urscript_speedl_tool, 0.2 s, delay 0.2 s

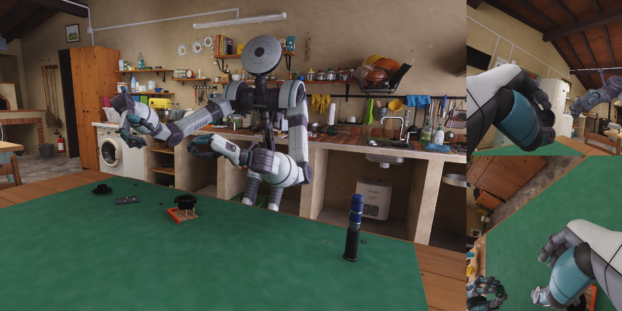R -351 159 1103, 91 32 -28, -42 62 -67, 48, tips 21 24 153, 34 92 155, 9 92 155. L -135 201 1008, -86 32 39, 49 70 52, 32, tips 22 -32 153, 34 -84 155, 9 -84 154. Base. Camera 531, 1 21 98, 100 -2 0

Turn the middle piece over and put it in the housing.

speedl(in_tool([0.051, -0.010, 0.072, 0.14, 0.57, 0.36]), a=5) # right
rq_move(151) # right
set_thumb([0.000, 0.000, 0.000]) # right
set_index([0.000, 0.000, 0.000]) # right
set_middle([0.000, 0.000, 0.000]) # right
speedl(in_tool([0.040, -0.128, 0.083, 0.33, 0.44, 0.15]), a=5) # left
rq_move(217) # left
set_thumb([0.000, 0.000, 0.000]) # left
set_index([0.000, 0.000, 0.000]) # left
set_middle([0.000, 0.000, 0.000]) # left
set_base([0.000, 0.000, 0.00])
